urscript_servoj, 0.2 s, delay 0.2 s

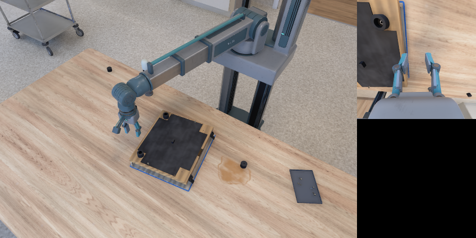R joints 12 90 130 134 -1 -90 152, 756 -156 105, -1 -1 -100, 26 -96 1, 42. Torso joints 605. Base. Camera 1215 450 1032, -52 -40 -76, -59 80 -2
servoj([0.2127, 1.5669, 0.130, 0.134, -0.0162, -1.5717, 2.6613])
rq_move(144)
set_torso([0.605])
set_base([0.000, 0.000, 0.0000])

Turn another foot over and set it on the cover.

servoj([0.3636, 1.5583, 0.119, 0.123, -0.0331, -1.5933, 2.6292])
